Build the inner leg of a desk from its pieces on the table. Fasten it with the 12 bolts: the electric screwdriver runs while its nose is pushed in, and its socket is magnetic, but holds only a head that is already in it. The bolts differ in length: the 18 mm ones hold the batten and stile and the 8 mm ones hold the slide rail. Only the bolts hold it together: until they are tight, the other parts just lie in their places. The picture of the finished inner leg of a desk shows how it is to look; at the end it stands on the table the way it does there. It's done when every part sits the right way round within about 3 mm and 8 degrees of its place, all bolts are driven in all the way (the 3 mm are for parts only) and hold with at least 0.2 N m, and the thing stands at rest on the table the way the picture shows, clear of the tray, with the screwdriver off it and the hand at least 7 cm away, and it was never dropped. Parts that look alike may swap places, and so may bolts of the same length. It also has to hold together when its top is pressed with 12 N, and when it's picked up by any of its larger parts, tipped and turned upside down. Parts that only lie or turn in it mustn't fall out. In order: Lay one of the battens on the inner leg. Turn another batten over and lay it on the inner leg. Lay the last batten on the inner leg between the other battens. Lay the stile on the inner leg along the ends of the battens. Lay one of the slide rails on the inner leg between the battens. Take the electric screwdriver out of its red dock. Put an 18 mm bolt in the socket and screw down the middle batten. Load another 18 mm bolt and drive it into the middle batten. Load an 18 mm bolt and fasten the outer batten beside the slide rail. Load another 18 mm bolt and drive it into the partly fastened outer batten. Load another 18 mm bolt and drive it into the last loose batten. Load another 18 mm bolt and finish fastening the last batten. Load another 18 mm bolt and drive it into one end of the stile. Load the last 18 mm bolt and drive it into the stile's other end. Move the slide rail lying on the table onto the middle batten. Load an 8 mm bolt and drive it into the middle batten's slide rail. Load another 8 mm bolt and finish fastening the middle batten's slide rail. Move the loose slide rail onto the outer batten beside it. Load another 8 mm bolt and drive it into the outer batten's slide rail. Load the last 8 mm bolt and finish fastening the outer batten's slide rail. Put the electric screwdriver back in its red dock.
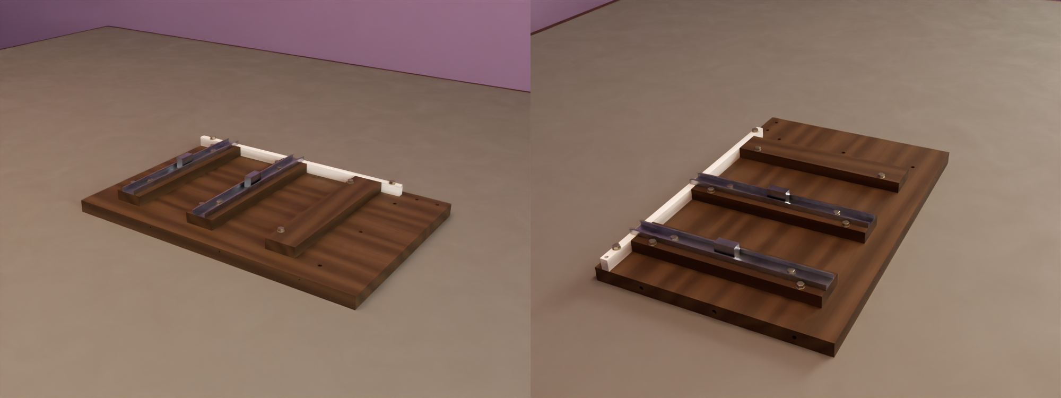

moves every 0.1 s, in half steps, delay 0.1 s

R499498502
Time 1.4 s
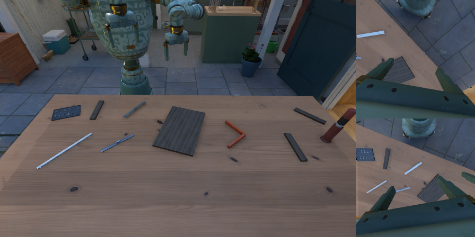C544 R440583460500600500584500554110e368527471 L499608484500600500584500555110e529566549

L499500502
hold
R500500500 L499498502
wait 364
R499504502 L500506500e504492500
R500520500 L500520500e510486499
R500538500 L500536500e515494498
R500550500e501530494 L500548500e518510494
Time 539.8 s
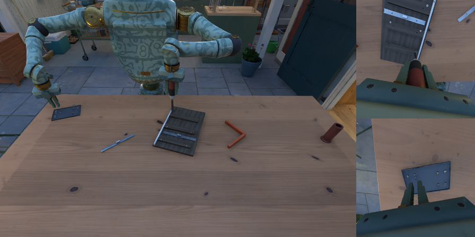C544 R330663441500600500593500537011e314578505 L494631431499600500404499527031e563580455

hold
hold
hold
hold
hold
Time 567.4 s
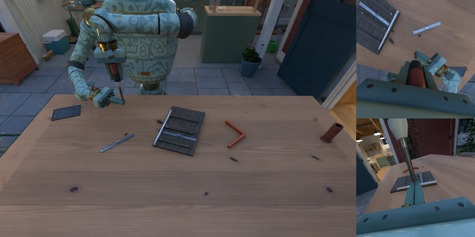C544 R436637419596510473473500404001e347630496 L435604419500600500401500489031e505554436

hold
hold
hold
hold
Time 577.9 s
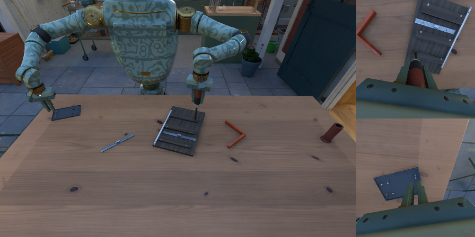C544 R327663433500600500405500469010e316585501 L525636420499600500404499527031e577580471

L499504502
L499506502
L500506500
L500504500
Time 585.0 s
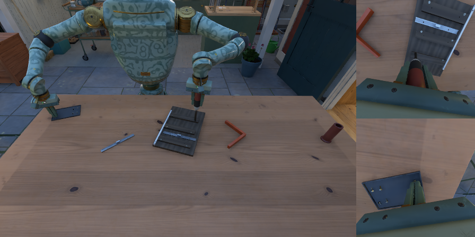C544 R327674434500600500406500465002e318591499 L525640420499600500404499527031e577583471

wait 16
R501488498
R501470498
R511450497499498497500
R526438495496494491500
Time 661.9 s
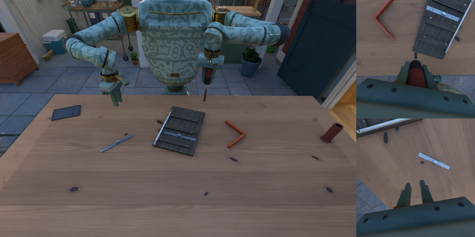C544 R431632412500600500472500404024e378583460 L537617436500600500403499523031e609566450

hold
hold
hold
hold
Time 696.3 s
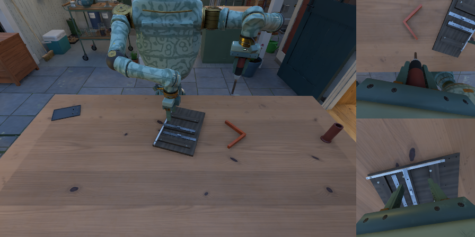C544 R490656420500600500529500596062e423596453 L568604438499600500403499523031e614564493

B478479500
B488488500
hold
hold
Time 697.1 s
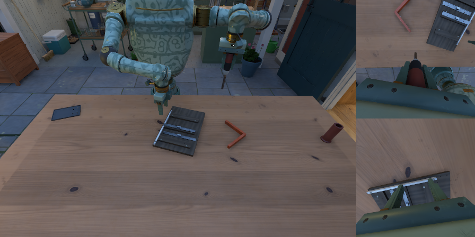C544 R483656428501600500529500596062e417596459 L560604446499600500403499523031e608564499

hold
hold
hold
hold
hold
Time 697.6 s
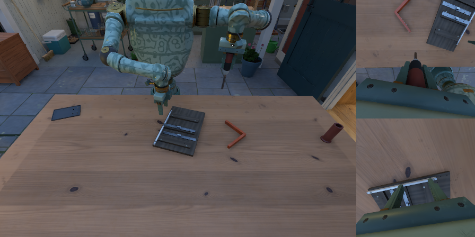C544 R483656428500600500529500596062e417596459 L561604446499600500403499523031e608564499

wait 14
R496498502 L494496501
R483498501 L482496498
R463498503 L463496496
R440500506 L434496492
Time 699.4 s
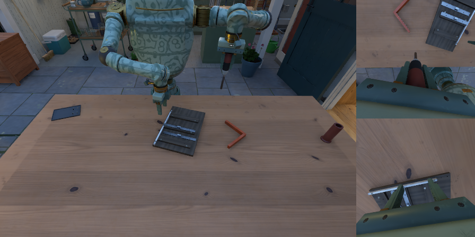C544 R479656428500600500529500596062e413597459 L557604445499600500403499523031e607564496

R419498509 L412494490500502500500
R406498512 L405492491
R400498514 L405492491
R403496516 L404492492
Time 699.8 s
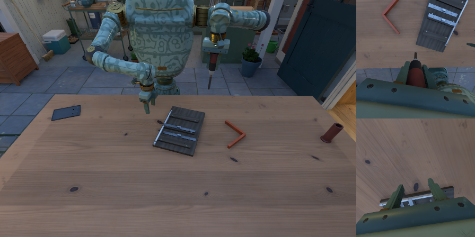C544 R460656430501600500529500596062e394596462 L537603443500600500403500524031e597561481

R406494515 L400492495499502502500
R404494514 L398492494
R403494513 L398492494
R406494512 L399492492
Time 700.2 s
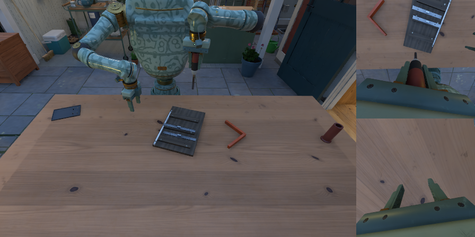C544 R439655433501600500529500596062e376594470 L515602441500600500403500525031e582558468

R410494513 L400490490499502502500
R407496513 L401492489
R403496516 L400492488
R403496516 L397492488
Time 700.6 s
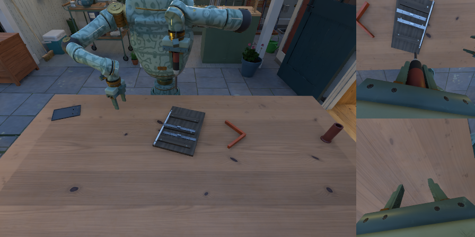C544 R419654436501600500529500596062e361591481 L494600439500600500403499525031e563555458

R404496514 L399492489499502502500
R404496514 L406494489
R404496514 L412494490
R403496513 L409492491497502501500
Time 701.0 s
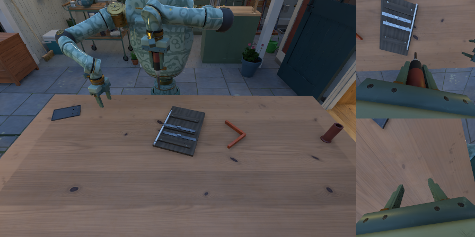C544 R398653439501600500529500596062e350587493 L473600437500600501404499526031e543553454

R401496512 L411492492
R403498513 L430494495
R406496515 L455496496
R406492515 L482496496
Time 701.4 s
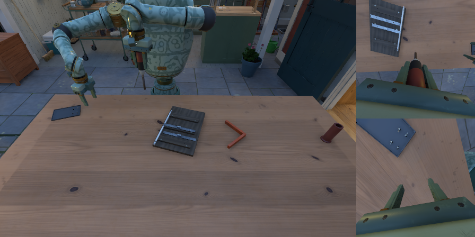C544 R377653442501600500529499596062e344582505 L457599436500600500404500527031e527553455

R403492516
R404496514
R410498513500502500495
R421500510500512500500
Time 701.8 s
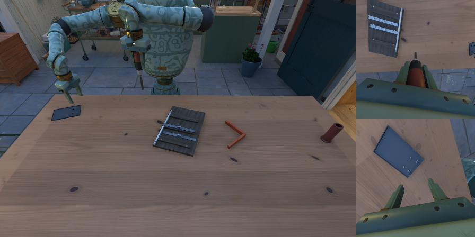C544 R356652445501600500530499595062e340578513 L457599435499600499404499527031e527553455

R438506509499526502481
R462514505499542502500
R483522501501554503485
R496528500501564503500
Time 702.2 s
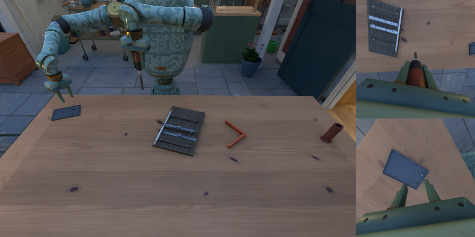C544 R347655446501600500556500583028e340578515 L457599435499600499404499527031e527553455

R500528500499568502487
R500526500500564500500
R500522500500558500495
R502518501499544502500e501502494
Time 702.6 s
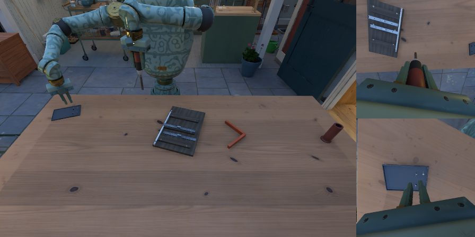C544 R347661446500600500588500548010e341580513 L457599435499600499404499527031e527553455

R500512500499528502500
R500504500500514500500
hold
hold
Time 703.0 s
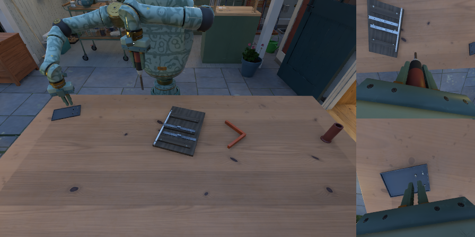C544 R347663446500600500594500535010e341580513 L457599435499600499404499527031e527553455

hold
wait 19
R502504501498504499503
R503516499498512499500
R503530499500516500495
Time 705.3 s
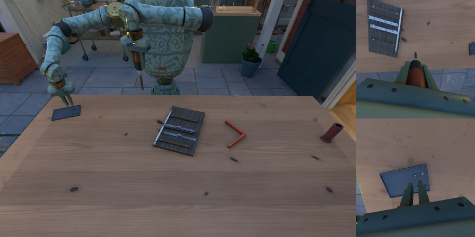C544 R347665446500600500595500531013e341581512 L457599435499600499404499527031e527553455

R504542500500518500500
R502542501500516500500
R501528503500510500500
R499514502
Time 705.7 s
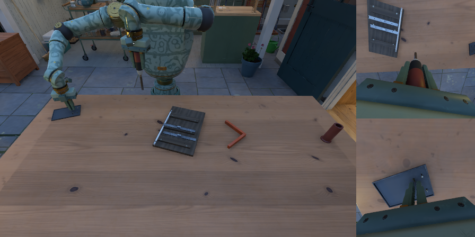C544 R347673445500600500598500521007e342585510 L457599435499600499404499527031e527553455

R499506502
hold
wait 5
R501500503
hold
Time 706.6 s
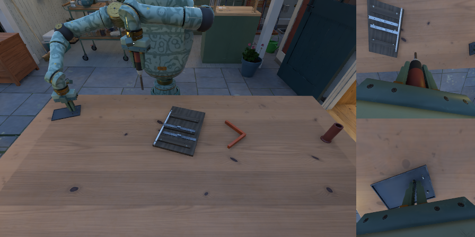C544 R347674446500600500598500521007e343585510 L457599435499600499404499527031e527553455

R499500502499500502500
hold
hold
hold
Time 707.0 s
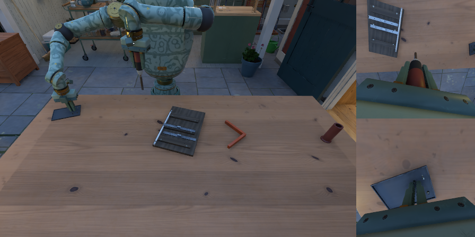C544 R347674446499600500598501521007e343585510 L457599435499600499404499527031e527553455

hold
hold
R501498503500500500493
hold
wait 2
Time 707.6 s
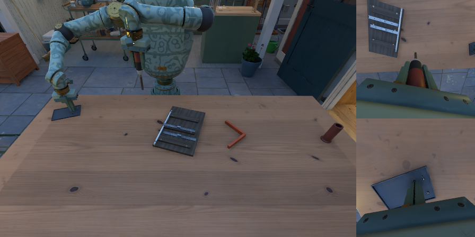C544 R347674446500600500598501521002e342585510 L457599435499600499404499527031e527553455

hold
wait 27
R500498500
R500488500
R500472500
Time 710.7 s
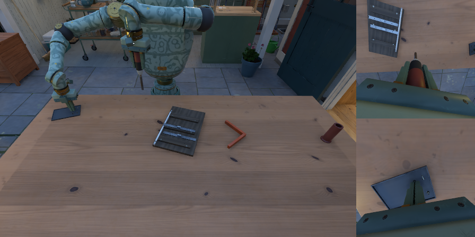C544 R347673446500600500598501521002e342585511 L457599435499600499404499527031e527553455

R504454500499494497500
R509442501500488496500
R524448499498472492500
R542464497494456487500
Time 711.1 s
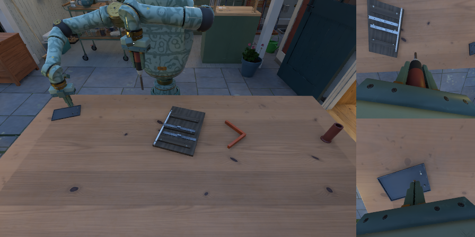C544 R349663446503600499595498532002e341580513 L457599435499600499404499527031e527553455

R551478496491444485500
R556486497487438483500
R559488496485436482500
R557488495484440483500
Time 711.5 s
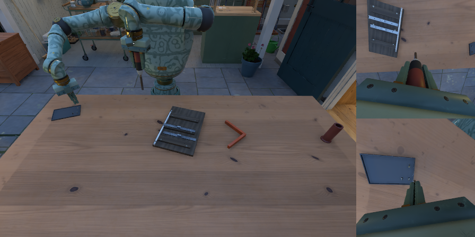C544 R361659445516598494571492570002e340579515 L457599435499600499404499527031e527553455

R557488495482440484500
R557486495479438485500
R560486494476438485500
R560486494474438484500
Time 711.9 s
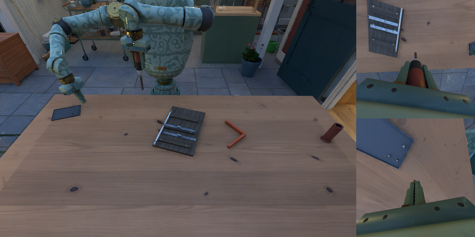C544 R374656443531595490531499595002e340580515 L457599435499600499404499527031e527553455

R560486497472438485500
R560486497468440487500
R559488496466444486500
R556488497466446486500
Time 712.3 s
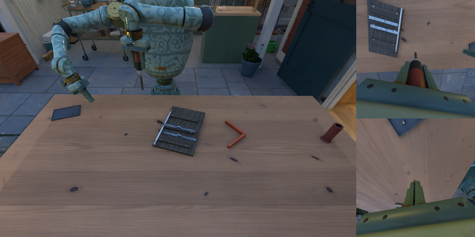C544 R387654442545588487488521597002e341581515 L457599435499600499404499527031e527553455

R556486497464446490500
R558484498461446490500e501500494
R558484498457448490500
R559484496455448489500
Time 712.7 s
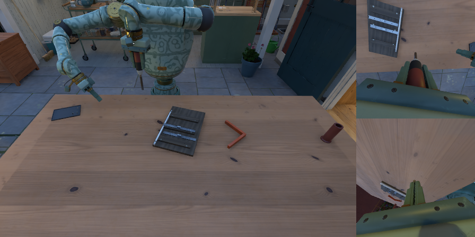C544 R399651441558580483455549575002e341582513 L457599435499600499404499527031e527553455

R556486497456450492500
R554486496456454492500
R554486496453456492500
R556486497449456492500
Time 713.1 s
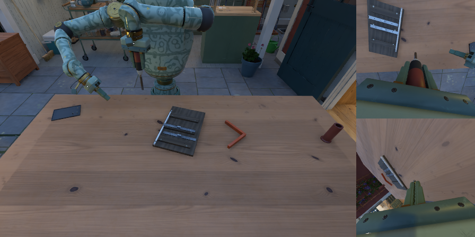C544 R411648440569570480438571534002e342585512 L457599435499600499404499527031e527553455

R559486496446456493500
R559486499446458493500
R559484499443460493500
R558484498442462495500
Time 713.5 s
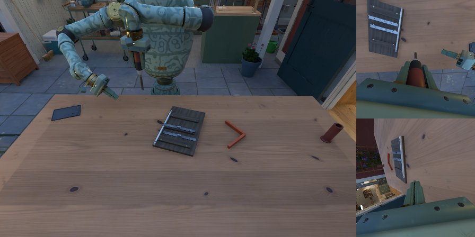C544 R424645440579557478439577483002e344590510 L457599435499600499404499527031e527553455

R556484497442466495500
R554484496445470494500
R554484496442472495500
R553484498438472495500
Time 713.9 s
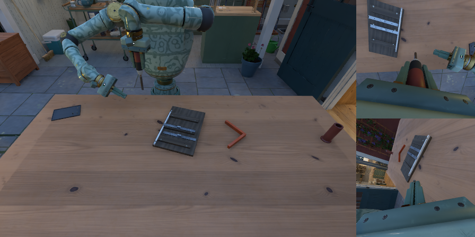C544 R435642438586545475451562439002e347598508 L457599435499600499404499527031e527553455

R557482500437474496500
R557480500437476496500
R554482500437478496500
R549484500441482497500
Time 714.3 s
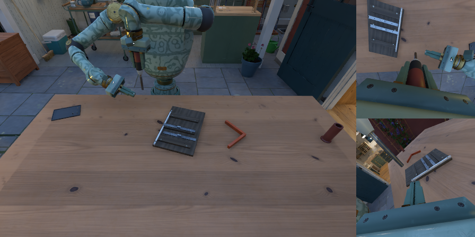C544 R447638438592530474466525409002e353607507 L457599435499600499404499527031e527553455

R538488500453488497500
R526492500466492498500
R514494499481496500500
hold
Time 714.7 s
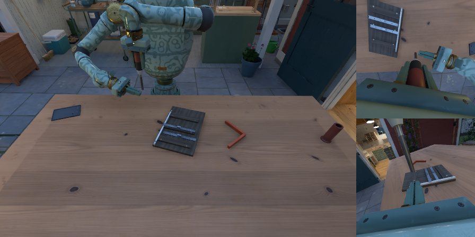C544 R454637437594522474473500404002e357613507 L457599435499600499404499527031e527553455

R502498501498500499500
hold
hold
hold
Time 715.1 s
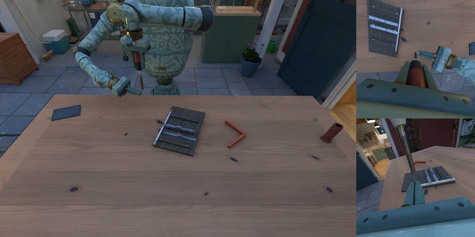C544 R454637437594522473473500404002e357614507 L457599435499600499404499527031e527553455

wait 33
L495498504
L487502506
L483504508
L486508508
L490508505502500501500
